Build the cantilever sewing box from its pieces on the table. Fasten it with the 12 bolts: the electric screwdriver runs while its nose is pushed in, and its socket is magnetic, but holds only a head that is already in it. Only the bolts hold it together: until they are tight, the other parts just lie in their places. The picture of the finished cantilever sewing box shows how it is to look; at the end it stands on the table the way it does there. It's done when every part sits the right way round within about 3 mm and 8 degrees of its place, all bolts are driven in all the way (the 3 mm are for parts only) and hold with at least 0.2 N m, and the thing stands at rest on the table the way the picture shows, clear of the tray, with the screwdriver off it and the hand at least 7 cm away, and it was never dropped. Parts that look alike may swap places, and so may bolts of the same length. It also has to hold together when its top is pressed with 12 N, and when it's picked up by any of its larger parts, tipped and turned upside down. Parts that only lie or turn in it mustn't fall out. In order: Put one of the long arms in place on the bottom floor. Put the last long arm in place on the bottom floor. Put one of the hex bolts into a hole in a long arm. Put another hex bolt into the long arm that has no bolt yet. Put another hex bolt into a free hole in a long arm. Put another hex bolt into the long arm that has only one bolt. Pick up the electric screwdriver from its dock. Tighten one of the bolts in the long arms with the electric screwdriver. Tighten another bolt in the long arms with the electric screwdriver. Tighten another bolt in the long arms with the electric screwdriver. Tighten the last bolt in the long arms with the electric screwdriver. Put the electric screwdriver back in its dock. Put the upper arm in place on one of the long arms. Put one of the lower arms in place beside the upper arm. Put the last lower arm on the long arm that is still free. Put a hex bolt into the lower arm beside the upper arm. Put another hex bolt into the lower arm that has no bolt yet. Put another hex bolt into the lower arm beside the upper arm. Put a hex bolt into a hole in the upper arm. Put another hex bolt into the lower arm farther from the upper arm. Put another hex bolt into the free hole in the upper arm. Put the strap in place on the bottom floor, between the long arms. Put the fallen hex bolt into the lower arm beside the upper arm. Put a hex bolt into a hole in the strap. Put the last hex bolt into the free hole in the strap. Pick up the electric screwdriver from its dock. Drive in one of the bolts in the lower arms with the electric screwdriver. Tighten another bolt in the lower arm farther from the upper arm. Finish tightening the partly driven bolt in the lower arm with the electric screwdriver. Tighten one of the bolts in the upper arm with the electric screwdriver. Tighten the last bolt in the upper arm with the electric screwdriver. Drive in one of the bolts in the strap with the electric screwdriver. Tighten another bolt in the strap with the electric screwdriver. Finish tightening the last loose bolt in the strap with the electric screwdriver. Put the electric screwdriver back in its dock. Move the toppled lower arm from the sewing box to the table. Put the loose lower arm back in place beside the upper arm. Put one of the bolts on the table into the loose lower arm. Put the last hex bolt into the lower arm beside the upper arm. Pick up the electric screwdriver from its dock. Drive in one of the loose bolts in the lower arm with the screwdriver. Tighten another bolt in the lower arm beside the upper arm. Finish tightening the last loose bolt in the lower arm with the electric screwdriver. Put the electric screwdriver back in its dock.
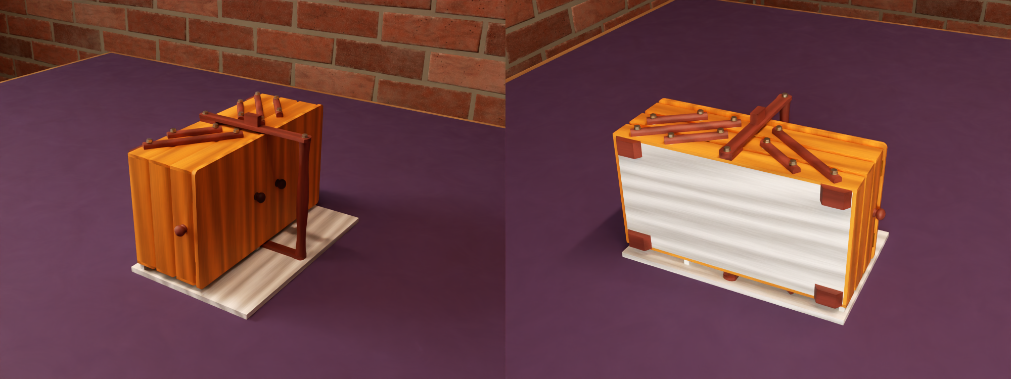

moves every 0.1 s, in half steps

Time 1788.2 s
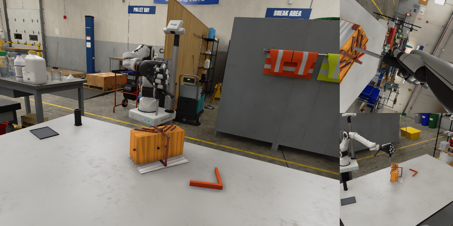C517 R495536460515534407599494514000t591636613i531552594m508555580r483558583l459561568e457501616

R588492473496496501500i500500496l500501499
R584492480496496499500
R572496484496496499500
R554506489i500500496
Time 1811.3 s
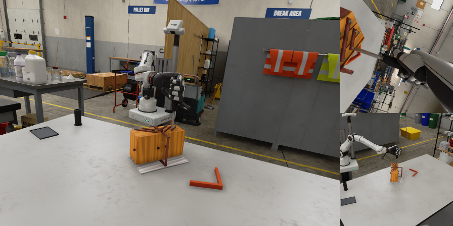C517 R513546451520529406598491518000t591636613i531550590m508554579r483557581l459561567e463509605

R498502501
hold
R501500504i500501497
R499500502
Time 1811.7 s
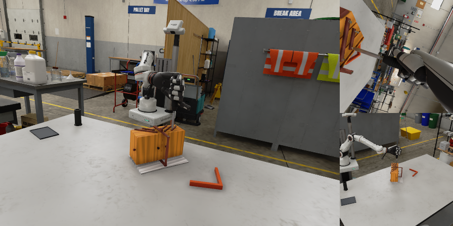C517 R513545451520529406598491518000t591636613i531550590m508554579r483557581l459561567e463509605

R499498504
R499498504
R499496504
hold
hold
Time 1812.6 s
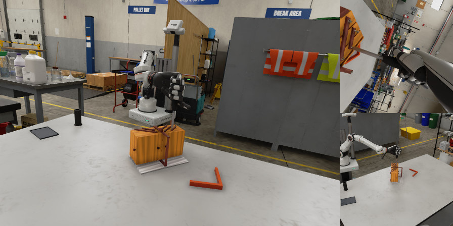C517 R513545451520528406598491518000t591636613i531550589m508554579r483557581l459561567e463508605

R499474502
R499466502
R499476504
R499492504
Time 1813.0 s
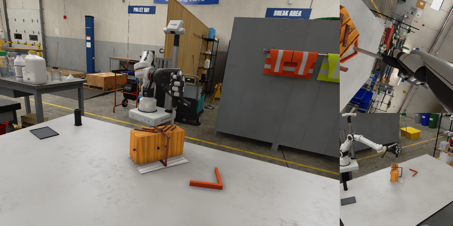C517 R513541451520527406598491518000t592636613i531550589m508554579r483557581l459561567e463508606

hold
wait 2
R498498506
R496502507
R496504507
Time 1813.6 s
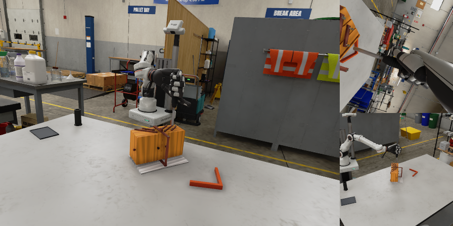C517 R513541451520527406598491518000t592636613i531550589m508554579r483557581l459561567e462508606

hold
hold
R499496504
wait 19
R501498504
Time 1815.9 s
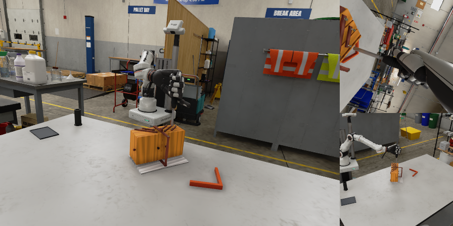C517 R512542451520527406598491518000t592636613i531550589m508554579r483557581l459561567e462508606

R501500504
R501504502
R501504502
R501504504
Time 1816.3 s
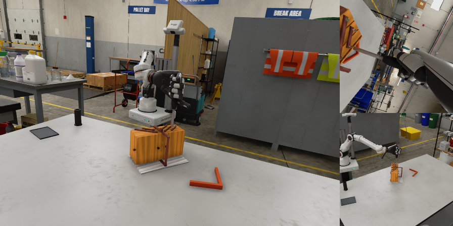C517 R513543451520527406598491518000t592636613i531550589m508554579r483557581l459561567e462508606

R501504504
hold
R499502502
hold
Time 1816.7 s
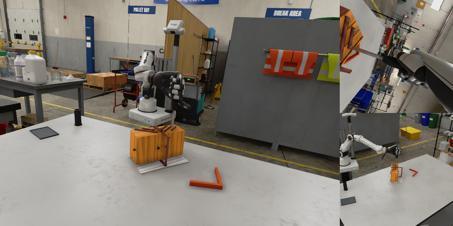C517 R513544451520527406598491518000t592636613i531550589m508554579r483557581l459561567e463508606

R499498504
hold
R499498504
hold
hold
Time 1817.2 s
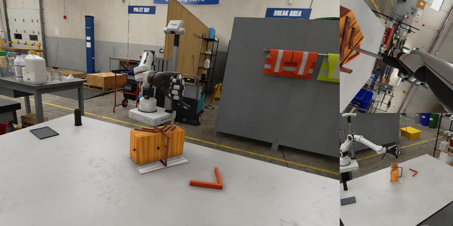C517 R513545451520527406598491518000t592636613i531550589m508554579r483557581l459561567e463508605

R501498504
hold
hold
hold
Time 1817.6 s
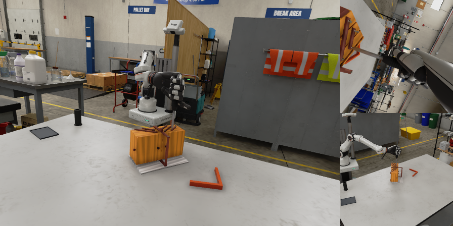C517 R513545451520527406598491518000t592636613i531550589m508554579r483557581l459561567e463508606

hold
hold
hold
hold
R498498501
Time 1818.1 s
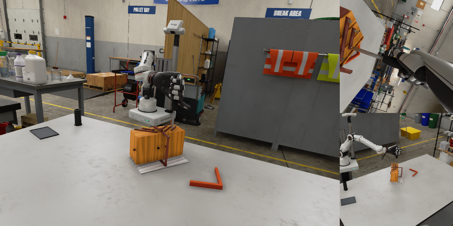C517 R513545451520527406598491518000t592636613i531550589m508554579r483557581l459561567e463508606

hold
hold
hold
hold
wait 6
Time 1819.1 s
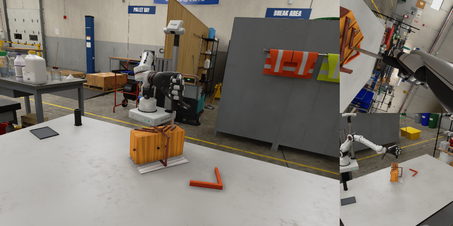C517 R513545451520528406598491518000t591636613i531550589m508554579r483557581l459561567e463508605

hold
hold
R499494504500502500500
R495490503500510500500
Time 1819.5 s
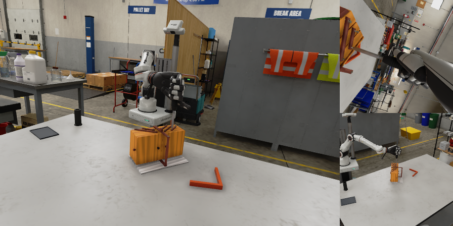C517 R513545451518528406598491516000t592636613i531550589m508554579r483557581l459561567e463508606

R491484504498520499500
R486482507498528499500
R485486509500530500500
R485488509502532501500
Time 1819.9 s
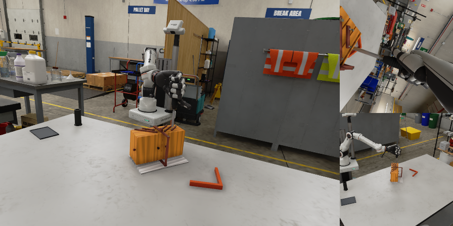C517 R509543451499527404599491496000t592636613i531550589m508554579r483557581l459561567e465503612

R483490510502532501500
R485488511500530500500
R487490509500524500500
R494494507502514501500
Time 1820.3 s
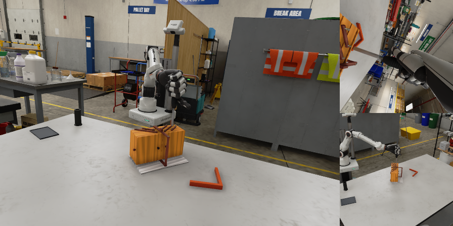C517 R505542452481527406597491477000t592636613i531550589m508554579r483557581l459561567e467500618

hold
hold
hold
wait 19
R501498504
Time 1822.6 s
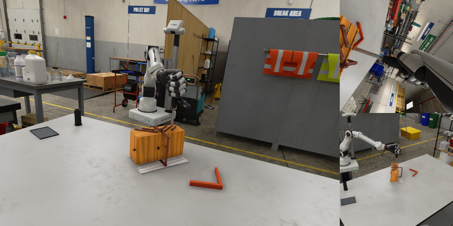C517 R505542452480527406597491476000t592636613i531550589m508554579r483557581l459561567e467500618

R501502504
R501506504
R501506504
R501504504
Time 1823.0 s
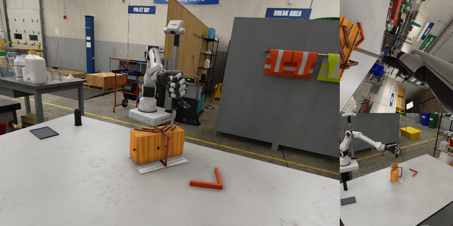C517 R505543452480527406597491476000t592636613i531550589m508554579r483557581l459561567e468500618

R501504502
R501504502
hold
hold
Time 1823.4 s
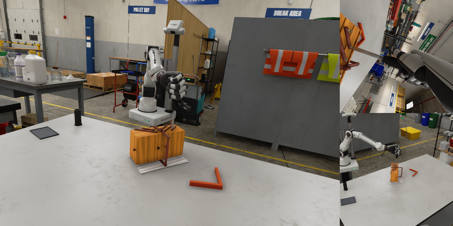C517 R506544452480527406597491476000t592636613i531550589m508554579r483557581l459561567e468500617

R501498504
hold
R499500504
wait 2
R501498504
hold
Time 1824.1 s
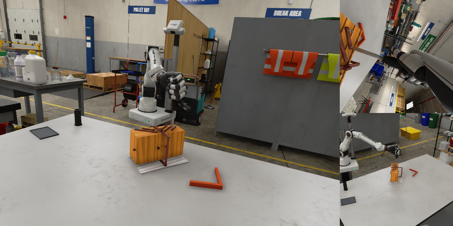C517 R505545452480527406597491476000t592636613i531550589m508554579r483557581l459561567e468500617

hold
hold
hold
hold
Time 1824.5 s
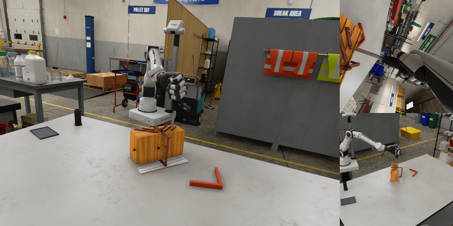C517 R506545452480527406597491476000t592636613i531550589m508554579r483557581l459561567e468500617

hold
hold
R499498504
hold
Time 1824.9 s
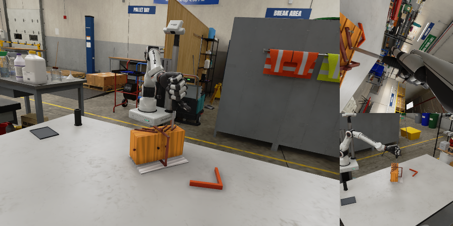C517 R506545452480527406597491476000t592636613i531550589m508554579r483557581l459561567e468500617

R498498501
hold
hold
hold
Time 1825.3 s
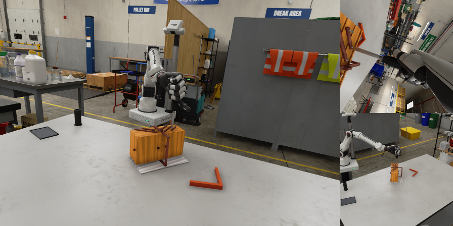C517 R505545451480527406597491476000t592636613i531550589m508554579r483557581l459561567e468501617

hold
hold
hold
hold
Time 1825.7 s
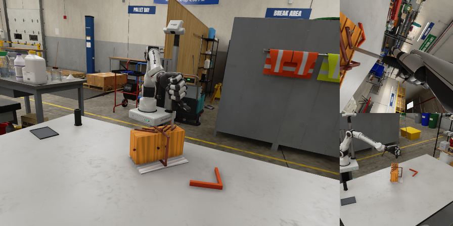C517 R505545451480527406597491476000t592636613i531550589m508554579r483557581l459561567e468501617

hold
hold
R499498504
hold
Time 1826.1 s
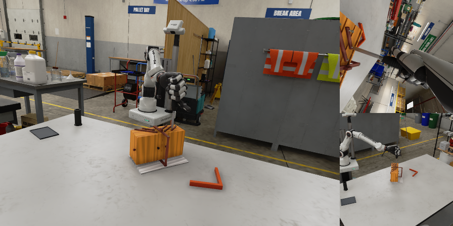C517 R505545451480527406597491476000t592636613i531550589m508554579r483557581l459561567e468501617

hold
hold
hold
hold
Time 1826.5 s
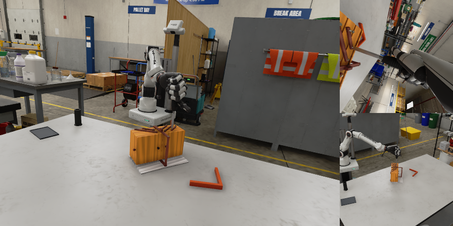C517 R505545451480527406597491476000t592636613i531550589m508554579r483557581l459561567e468501617

hold
hold
R501496504
hold
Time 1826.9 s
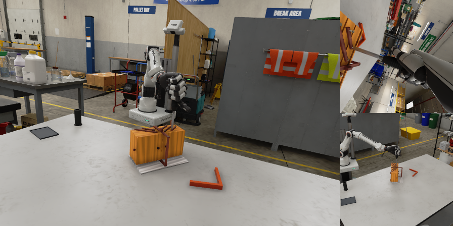C517 R505545451480527406597491476000t592636613i531550589m508554579r483557581l459561567e468501617

hold
R501496502
R503496503
R503496505
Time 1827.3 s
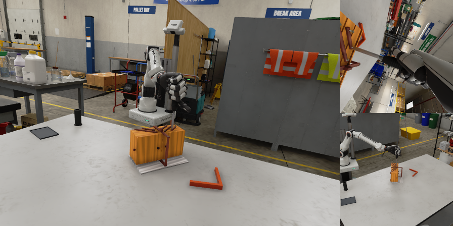C517 R506545451480527406597491476000t592636613i531550589m508554579r483557581l459561567e468501617

R500496506
R498496508
hold
R497496503
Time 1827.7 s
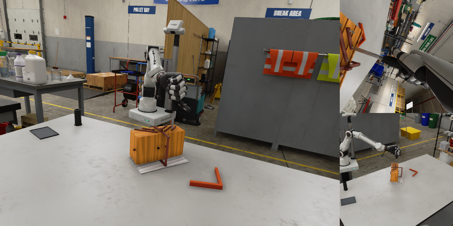C517 R505545452480527406597491476000t592636613i531550589m508554579r483557581l459561567e468500617

R498498501
R498498501
R500496500
R504496501
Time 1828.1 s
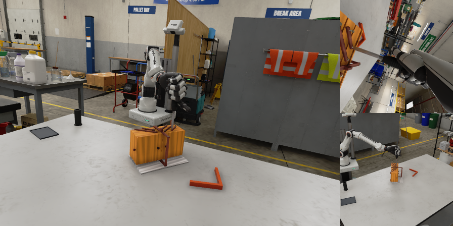C517 R505545451480527406597491476000t592636613i531550589m508554579r483557581l459561567e468501617

hold
R502498507
R500498508
hold
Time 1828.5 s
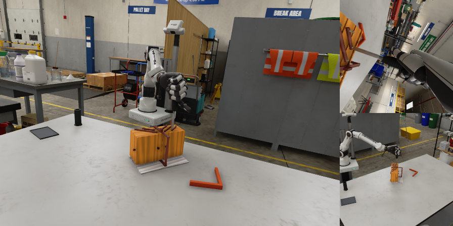C517 R506545452480527406597491476000t592636613i531550589m508554579r483557581l459561567e468501617

R499498504
hold
R499498504
hold
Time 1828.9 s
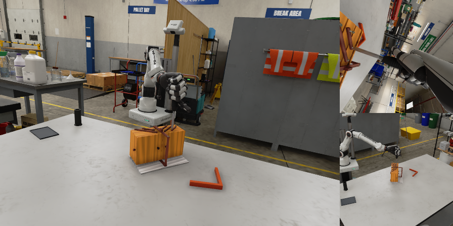C517 R506545452480527406597491476000t592636613i531550589m508554579r483557581l459561567e468501617

hold
hold
hold
hold
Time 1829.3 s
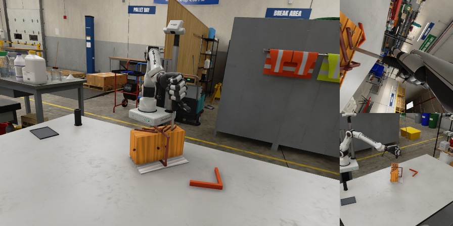C517 R505545451480527406597491476000t592636613i531550589m508554579r483557581l459561567e468501617

hold
R499500504
hold
hold
Rr500502497
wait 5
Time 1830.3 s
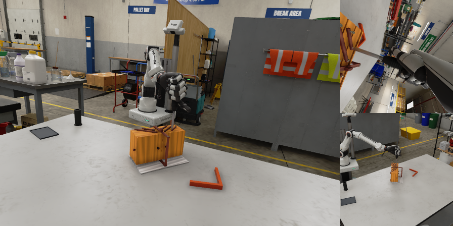C517 R505546452480528406597491476000t592636613i531550589m508554578r483557581l459561567e468501617

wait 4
R499504502
R500508500
R501512498
R499512498
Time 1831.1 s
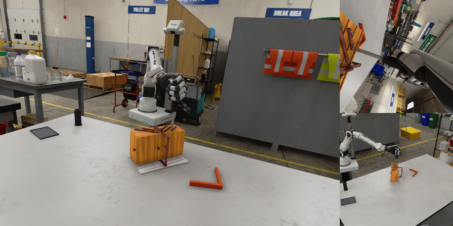C517 R506547451480528406597491476000t592636613i531550589m508554578r483557581l459561567e468501616

R499510498
R498510499
hold
hold
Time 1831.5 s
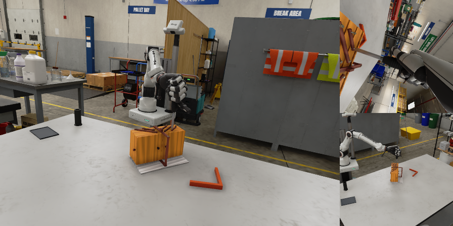C517 R505547451480529406597491476000t592636613i531550589m508554578r483557581l459561567e468501616

hold
R500508500
hold
hold
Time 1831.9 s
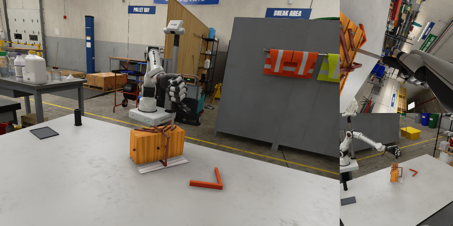C517 R506547451480529406597491476000t592636613i531550589m508554578r483557581l459561567e468501616

hold
hold
hold
hold
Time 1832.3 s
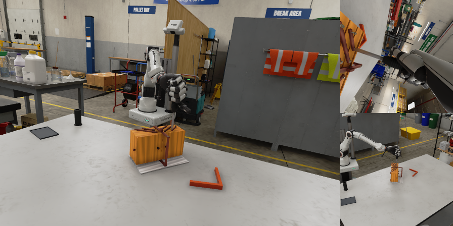C517 R506547451480529406597491476000t592636613i531550589m508554578r483557581l459561567e468501616

hold
hold
R495496503
R495488505
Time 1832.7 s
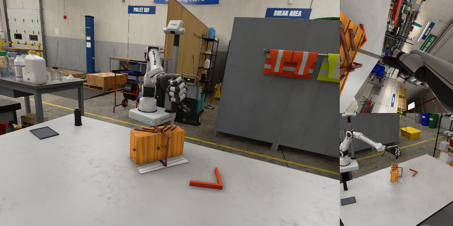C517 R505547451480529406597491476000t592636613i531550589m508554578r483557581l459561567e468501616

R495488505
hold
hold
hold
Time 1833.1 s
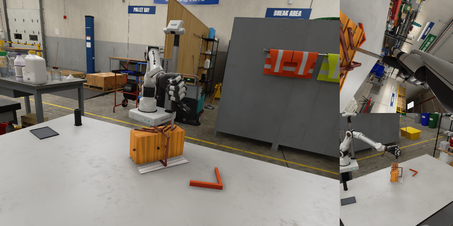C517 R505546451480528406597490476000t592636613i531550589m508554578r483557581l459561567e468501617

hold
hold
R501496504
R503496505
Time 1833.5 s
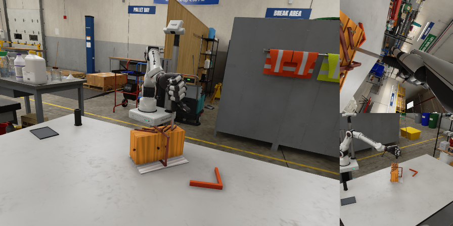C517 R505546451479527406597490476000t592636613i531550589m508554578r483557581l459561567e468501617

R503496505
hold
R501496504
hold
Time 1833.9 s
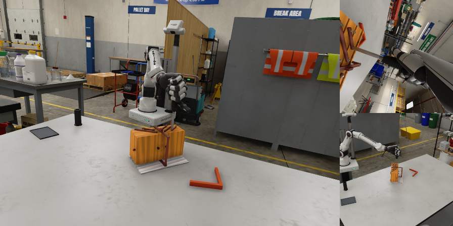C517 R505546451480527406597491476000t592636613i531550589m508554578r483557581l459561567e468501617

hold
R499492504
R499478504
R499464504
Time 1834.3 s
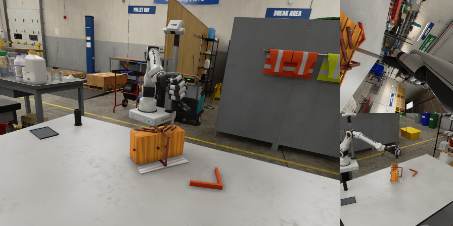C517 R505544451480527406597491476000t592636613i531550589m508554578r483557581l459561567e468500617

R499476504
hold
hold
hold
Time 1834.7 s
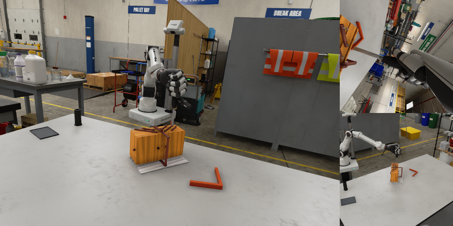C517 R505541451480527406597491476000t592636613i531550589m508554578r483557581l459561567e468500618

hold
hold
hold
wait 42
R501494504500496500500
